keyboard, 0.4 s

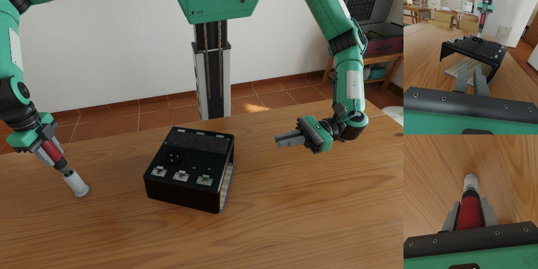R -469 444 432, 1 100 0, 10 0 100, 36. L 193 463 460, -98 9 -16, -16 0 99, 11. Camera 624, -5 67 74, 100 8 0

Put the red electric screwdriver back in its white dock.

R> f3 x36
